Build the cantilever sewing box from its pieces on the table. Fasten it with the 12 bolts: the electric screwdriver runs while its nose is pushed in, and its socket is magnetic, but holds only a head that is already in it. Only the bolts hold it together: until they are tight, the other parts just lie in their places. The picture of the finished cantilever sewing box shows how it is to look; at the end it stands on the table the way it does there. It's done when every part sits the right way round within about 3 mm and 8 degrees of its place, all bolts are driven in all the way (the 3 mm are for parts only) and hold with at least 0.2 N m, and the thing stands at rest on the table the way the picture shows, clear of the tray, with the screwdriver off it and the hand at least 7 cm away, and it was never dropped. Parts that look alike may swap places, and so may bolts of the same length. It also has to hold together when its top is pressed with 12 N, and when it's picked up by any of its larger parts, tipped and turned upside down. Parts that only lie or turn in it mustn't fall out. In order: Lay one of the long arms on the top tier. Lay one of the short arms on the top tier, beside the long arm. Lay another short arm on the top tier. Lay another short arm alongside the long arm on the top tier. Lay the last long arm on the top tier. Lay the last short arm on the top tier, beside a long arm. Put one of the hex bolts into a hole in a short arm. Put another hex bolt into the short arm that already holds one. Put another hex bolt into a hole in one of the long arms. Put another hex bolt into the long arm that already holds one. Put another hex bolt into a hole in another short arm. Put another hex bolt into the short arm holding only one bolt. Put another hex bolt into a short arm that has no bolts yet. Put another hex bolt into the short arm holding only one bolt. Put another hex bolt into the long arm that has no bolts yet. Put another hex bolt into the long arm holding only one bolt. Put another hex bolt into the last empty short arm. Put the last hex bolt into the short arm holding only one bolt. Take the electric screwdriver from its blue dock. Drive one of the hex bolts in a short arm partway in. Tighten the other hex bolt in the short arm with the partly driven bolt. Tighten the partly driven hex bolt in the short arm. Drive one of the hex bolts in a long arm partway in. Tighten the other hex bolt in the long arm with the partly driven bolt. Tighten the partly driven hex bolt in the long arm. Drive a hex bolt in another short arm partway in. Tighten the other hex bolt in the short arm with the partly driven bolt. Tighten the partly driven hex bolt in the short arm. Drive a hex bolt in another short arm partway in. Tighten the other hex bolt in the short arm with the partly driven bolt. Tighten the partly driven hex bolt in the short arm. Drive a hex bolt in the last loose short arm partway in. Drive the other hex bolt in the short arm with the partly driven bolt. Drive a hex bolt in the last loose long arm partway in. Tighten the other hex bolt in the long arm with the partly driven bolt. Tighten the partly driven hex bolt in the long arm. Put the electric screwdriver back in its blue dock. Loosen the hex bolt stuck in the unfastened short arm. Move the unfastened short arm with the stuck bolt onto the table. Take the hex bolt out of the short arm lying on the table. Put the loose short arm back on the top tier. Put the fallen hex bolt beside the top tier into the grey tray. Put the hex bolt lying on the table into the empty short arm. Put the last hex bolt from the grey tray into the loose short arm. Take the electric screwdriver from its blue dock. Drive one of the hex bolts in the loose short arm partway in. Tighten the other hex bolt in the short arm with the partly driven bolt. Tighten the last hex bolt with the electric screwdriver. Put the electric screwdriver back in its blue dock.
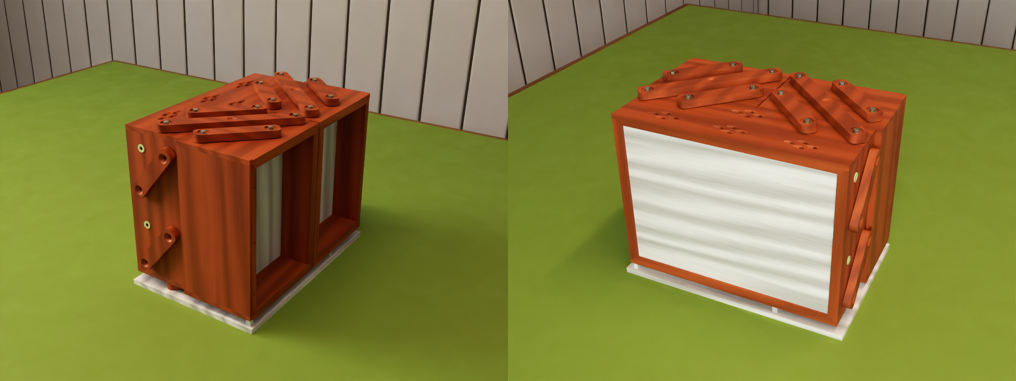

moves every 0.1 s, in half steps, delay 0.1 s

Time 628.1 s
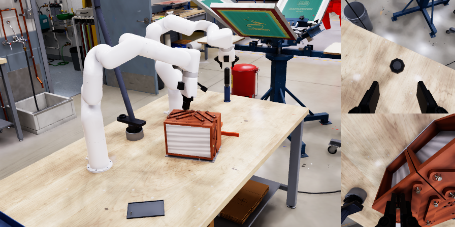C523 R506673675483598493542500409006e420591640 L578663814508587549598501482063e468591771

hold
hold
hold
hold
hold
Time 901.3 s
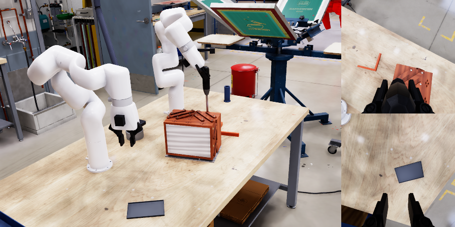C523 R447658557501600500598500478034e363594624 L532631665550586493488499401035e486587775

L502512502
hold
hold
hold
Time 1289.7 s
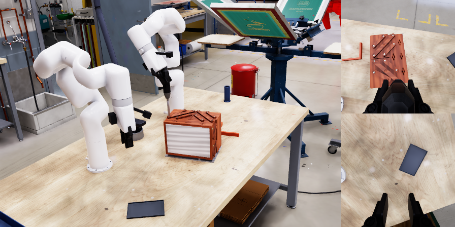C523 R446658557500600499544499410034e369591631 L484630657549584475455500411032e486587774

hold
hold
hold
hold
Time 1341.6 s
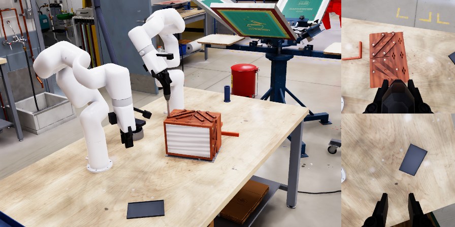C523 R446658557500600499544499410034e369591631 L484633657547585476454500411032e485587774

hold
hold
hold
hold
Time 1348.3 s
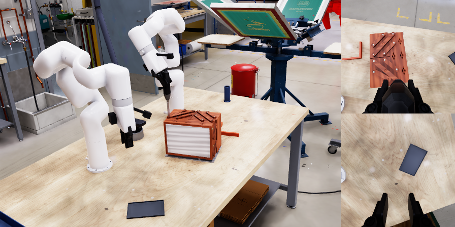C523 R446658557500600499544499410034e369591631 L484632656548585476454501411032e486587773

hold
hold
hold
hold
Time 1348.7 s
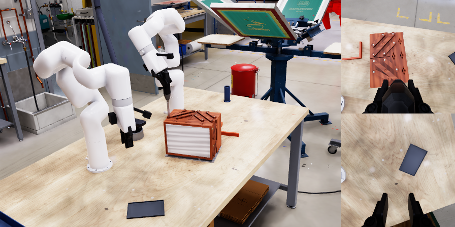C523 R446658557500600499544499410034e369591631 L484632656548585476454501411032e486587773

hold
hold
hold
hold
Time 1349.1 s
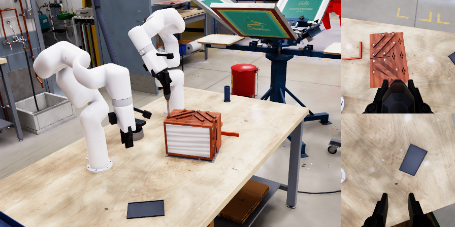C523 R446658557500600499544499410034e369591631 L484632656548585476454501411032e486587773

hold
hold
hold
hold
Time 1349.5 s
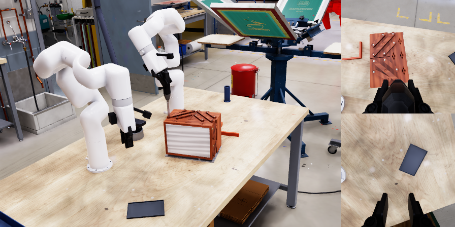C523 R446658557500600499544499410034e369591631 L484632656548585476454501411032e486587773

hold
hold
hold
hold
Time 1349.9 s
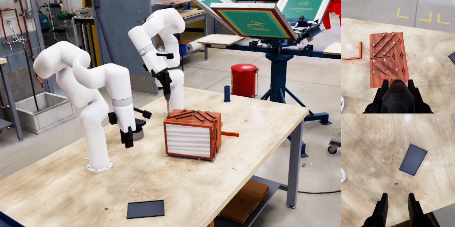C523 R446658557500600499544499410034e369591631 L484632656548585476454501411032e486587773

hold
hold
hold
hold
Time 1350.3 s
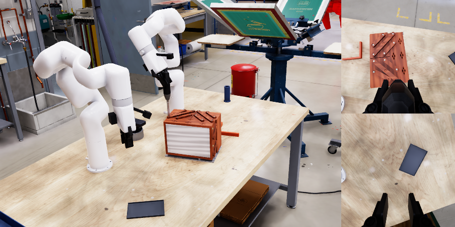C523 R446658557500600499544499410034e369591631 L484632656548585476454501411032e486587773

hold
hold
hold
hold
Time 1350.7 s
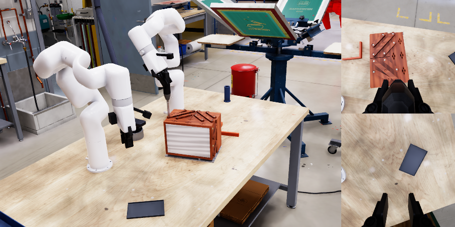C523 R446658557500600499544499410034e369591631 L484632656548585476454501411032e486587773

hold
hold
hold
hold
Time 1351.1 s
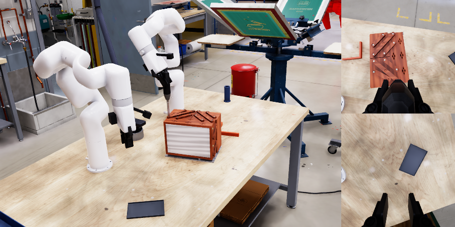C523 R446658557500600499544499410034e369591631 L484632656548585476454501411032e486587773

hold
hold
hold
hold
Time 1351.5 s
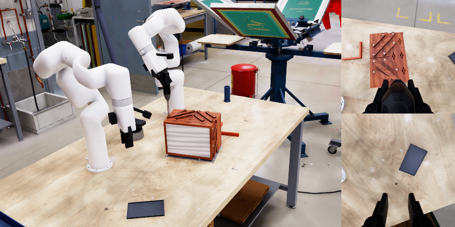C523 R446658557500600499544499410034e369591631 L484632656548585476454501411032e486587773

hold
hold
hold
hold
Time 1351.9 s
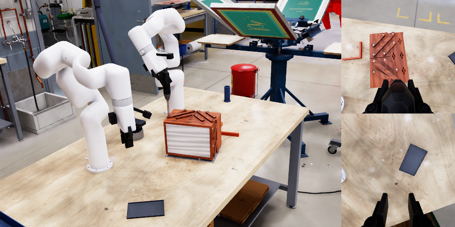C523 R446658557500600499544499410034e369591631 L484632656548585476454501411032e486587773

hold
hold
hold
hold
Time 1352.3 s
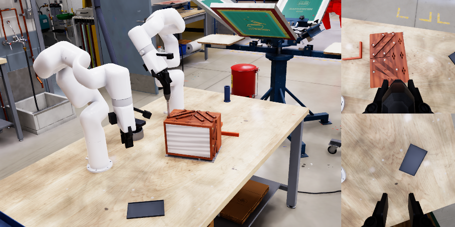C523 R446658557500600499544499410034e369591631 L484632656548585476454501411032e486587773

hold
hold
hold
hold
hold
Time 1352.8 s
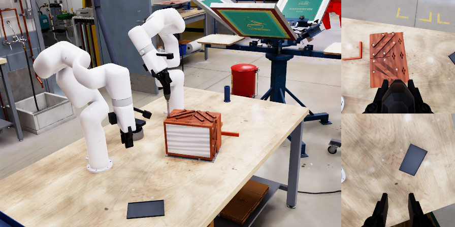C523 R446658557500600499544499410034e369591631 L484632656548585476454501411032e486587773

hold
hold
hold
hold
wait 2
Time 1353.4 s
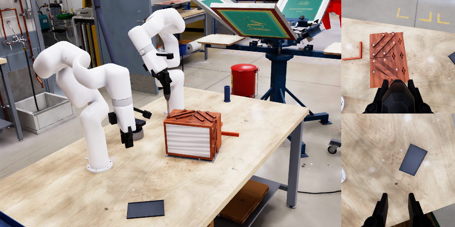C523 R446658557500600499544499410034e369591631 L484632656548585476454501411032e486587773

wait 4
L500492500
L500484498
L500474498
L500470500
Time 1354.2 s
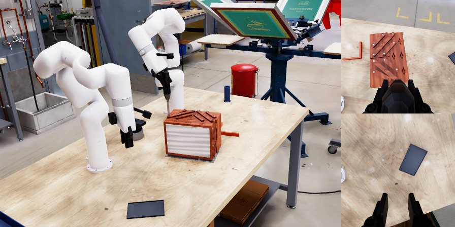C523 R446658557500600499544499410034e369591631 L484631656547585476454501411032e486587773

L500474500
L500472500
L500474500
L500478500
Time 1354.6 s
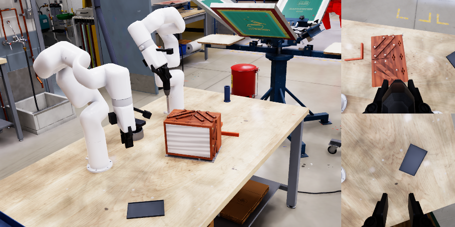C523 R446658557500600499544499410034e369591631 L484626656547585476454501411032e486587772

L507482507500496500500
L516484517500494500500
L534488541500486500500
L552494563500478500500
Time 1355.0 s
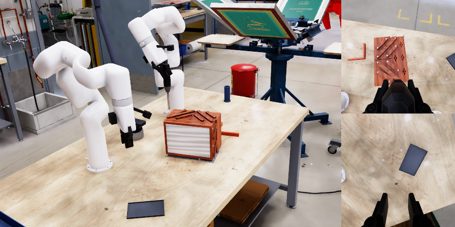C523 R446658557500600499544499410034e369591631 L485622658548585477456501410032e486587773

L570502578500472500500
L576506581500470500500
L576508585500468500500
L575506589500468500500
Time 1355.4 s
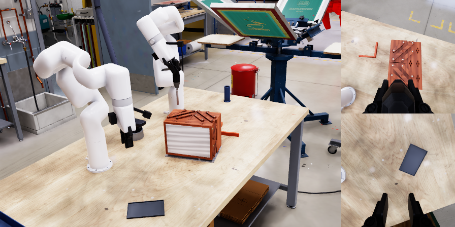C523 R446658557500600499544499410034e369591631 L498622672551585486473500404032e484589784

L570506584500470500500
L577510587502468500500
L574510583502470500500
L572510583502470500500
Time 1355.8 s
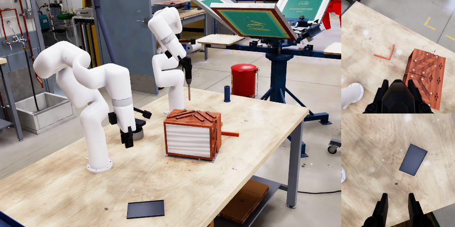C523 R446658557500600499544499410034e369591631 L514624690553585497495500400032e481594796

L571508588500468498500
L569510590500468500500
L565510590500470500500
L565510594500468500500
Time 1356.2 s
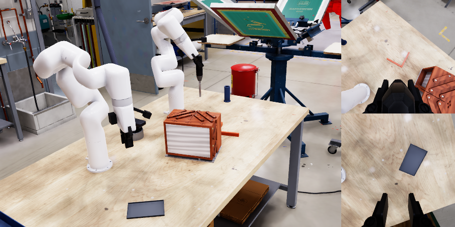C523 R446658557500600499544499410034e369591631 L528627707552585509517500401032e477599803

L563510596500468498500
L557510593500470500500e467524517
L556512597502468500500
L554510597502470500500
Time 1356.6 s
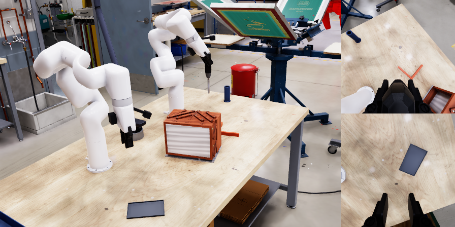C523 R446658557500600499544499410034e369591631 L542630727549585520538500408032e472605809

L552508600500470500500
L552508603500468500500
L548508604500468498500
L544510602502470498500
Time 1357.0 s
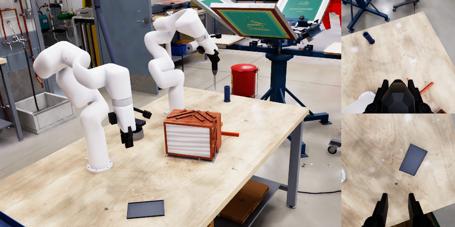C523 R446658557501600499544499410034e369591631 L552632747543585530557500418032e466609811

L540506603500470498500
L538508601502470500500
L538508605500470500500
L538508607500470500500
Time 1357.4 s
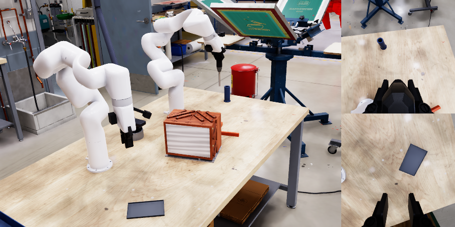C523 R446658557501600499544499410034e369591631 L561634768535585539574500432032e461611810

L536508605500470500500
L534510605502470498500
L534514607502470498500
L534516605502470498500e513482487
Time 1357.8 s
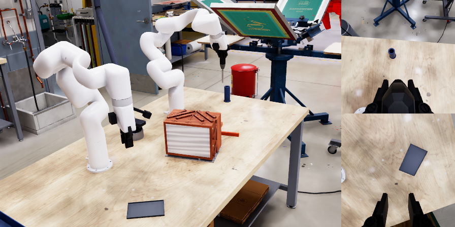C523 R446658557501600499544499410034e369591631 L569637791526585546587501450032e459609806

L534520603500470500500
L534524605500470500500
L531530597502474500500
L528536586502476498500
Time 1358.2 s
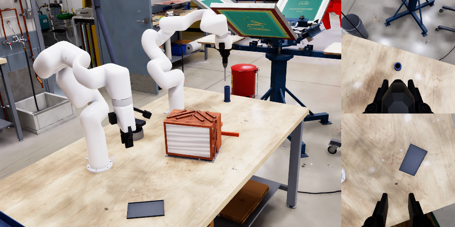C523 R446658557500600499544499410034e369591631 L576641813515585550595501470032e463605803

L522538560502484498500
L513532529502492498500
L506522503
hold
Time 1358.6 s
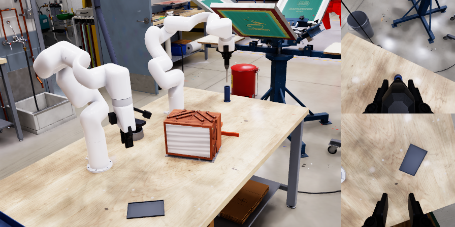C523 R446658557500600499544499410034e369591631 L580649826509585552598501482032e467601801

hold
hold
hold
hold
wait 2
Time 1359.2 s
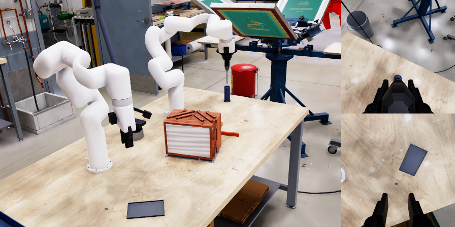C523 R446658557500600499544499410034e369591631 L580651826509585552598500482032e467601801

L500498500
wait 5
L500502498
L500518498
L500538498
L498550500
L500550500
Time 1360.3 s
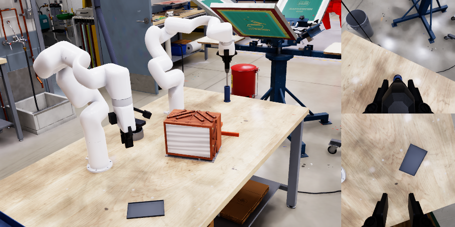C523 R446658557500600499544499410034e369591631 L580656825509585552598501482032e467601801

L500550500
L500550498
L500548498
L500546498
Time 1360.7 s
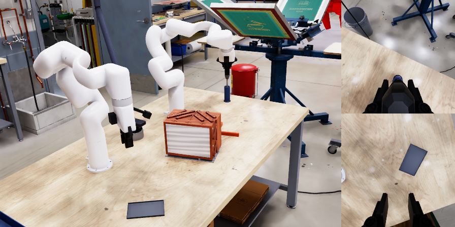C523 R446658557500600499544499410034e369591631 L580667825509585553598501482032e468601801

L500544500
L500534500
L498528500
L500520498
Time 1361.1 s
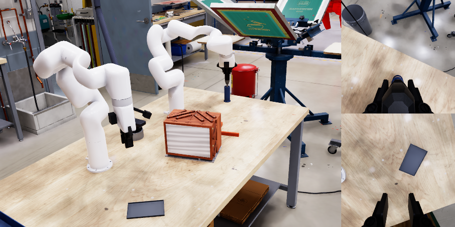C523 R446658557500600499544499410034e369591631 L580675825509585553598501482032e470600800

L500510498
hold
hold
hold
Le509470447
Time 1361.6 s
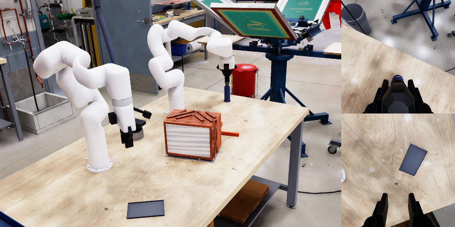C523 R446658557500600499544499410034e369591631 L580677825509585553598500482032e470599800

hold
L502500498
R500498500 L498506504
L500508502
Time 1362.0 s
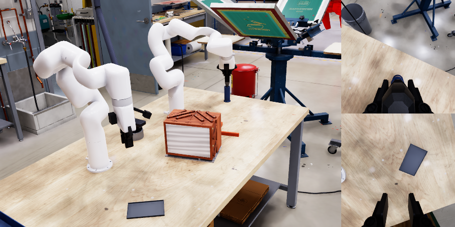C523 R446658557501600499544499410034e369591631 L580677825509585553598500483032e471595793

L500508500
L500506502
L500508500
L498508500
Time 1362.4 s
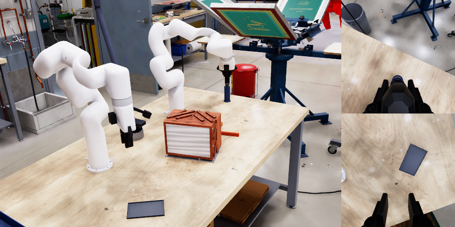C523 R446658557500600499544499410034e369591631 L580679826509585553598500482032e472595793

L500506498
L500508500
L502508500
L500498500500500500500
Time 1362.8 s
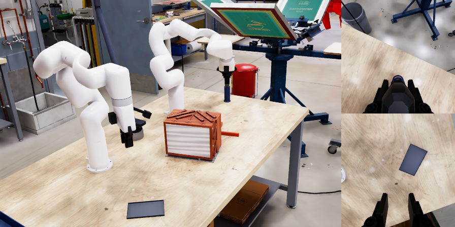C523 R446658557500600499544499410034e369591631 L580681826509585552598501482032e473595793

hold
hold
hold
hold
hold
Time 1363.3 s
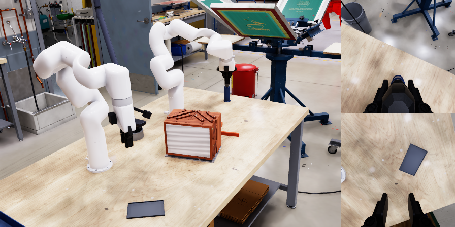C523 R446658557500600499544499410034e369591631 L580681826509585552598501482032e473595793

hold
L500500500500500500524
hold
hold
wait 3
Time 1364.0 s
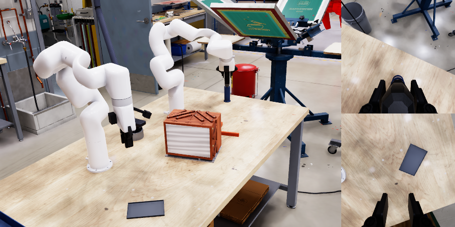C523 R446658557500600499544499410034e369591631 L580681826509585552598501482047e473595793

hold
hold
L500494496
L496476484
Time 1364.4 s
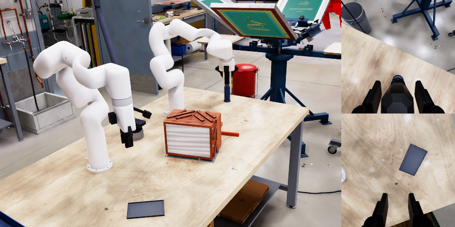C523 R446658557500600499544499410034e369591631 L580681826509585552598501482056e473595793

L495450472
L494424460
L493406452
L491400453
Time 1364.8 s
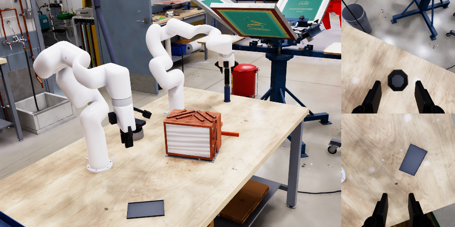C523 R446658557500600499544499410034e369591631 L579670819510585552598500482056e468597794

L492402459
L495424470e498502504
L498446480
L497476490
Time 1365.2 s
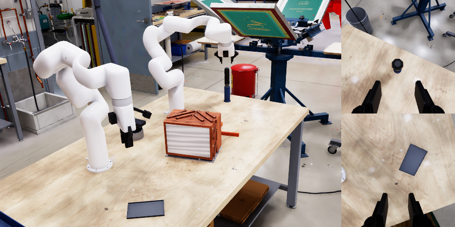C523 R446658557500600499544499410034e369591631 L577652812510585552598500482056e465599794

L500490496
hold
hold
hold
hold
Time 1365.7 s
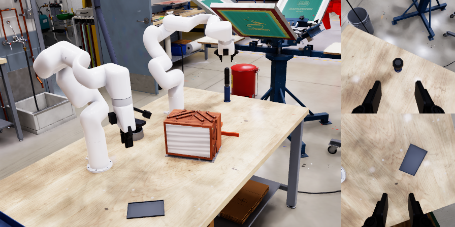C523 R446658557500600499544499410034e369591631 L577650811509585552598501482056e465598794

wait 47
L500500500500500500460
L493500487498502500500
L481502466496506500500
L468504439494510501500
L456506418490512503500
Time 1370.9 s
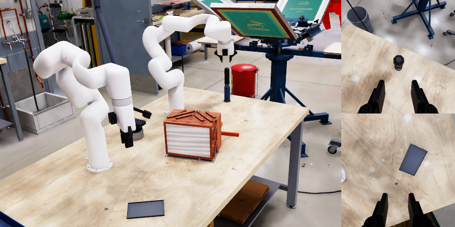C523 R446658557500600499544499410034e369591631 L575650808510585551598501480040e463600795

L449508404490516503500
L446508399488516505500
L446510399488516505500
L446508399488516505500
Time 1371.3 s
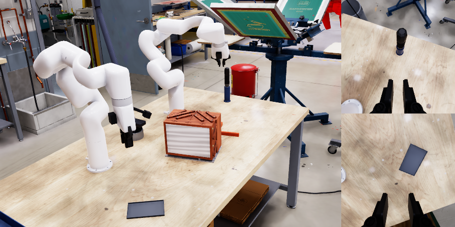C523 R446658557500600499544499410034e369591631 L566652790513589544596500470016e457605799

L444508397486516505500
L446508397487516507500
L444508397489518507500e514510525
L444508399489518507500
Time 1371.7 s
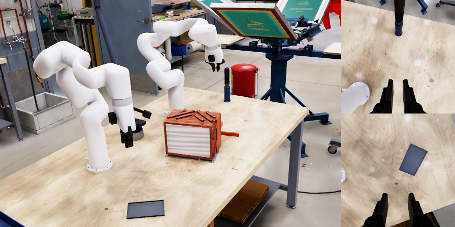C523 R446658557500600499544499410034e369591631 L554653769515592536592500460016e455610804

L444508401487516507500
L442508399489516507500
L442508399489516507500
L444508397489516509500
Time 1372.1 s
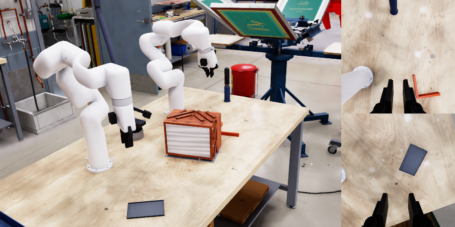C523 R446658557500600499544499410034e369591631 L543655749516595527586500449016e459610807

L446510397489516509500
L446510397489518509500
L444512395489518509500
L446512397489516509500
